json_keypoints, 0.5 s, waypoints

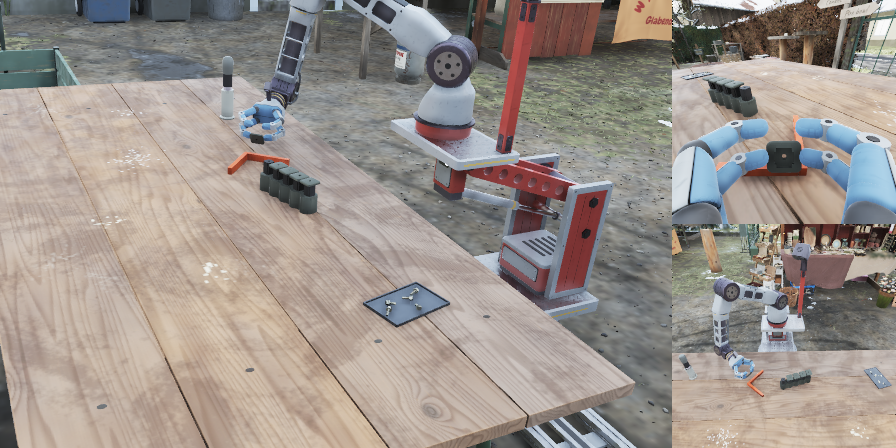R 798 -169 840, 63 74 -24, 76 -65 0, 26, tips 18 -22 130, 18 19 129, -18 24 130, -18 -25 130. Base. Camera 1541 1689 1544, -43 -79 -44, -89 45 7
{"arm": {"points": [722.7, -258.2, 868.4, 780.8, -154.5, 840.2, 815.5, -184.0, 840.0], "thumb": [18.4, -22.5, 129.6], "index": [18.4, 19.0, 128.7], "middle": [-18.4, 24.0, 130.2], "ring": [-18.4, -24.9, 130.3]}, "base": [0.0, 0.0, 0.000]}

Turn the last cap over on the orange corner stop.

{"arm": {"points": [723.6, -255.7, 832.5, 781.9, -152.9, 801.5, 816.5, -182.6, 801.4], "thumb": [18.4, -23.1, 129.6], "index": [18.4, 19.6, 128.6], "middle": [-18.4, 19.5, 128.7], "ring": [-18.4, -20.5, 128.7]}, "base": [0.0, -0.2, 0.000]}
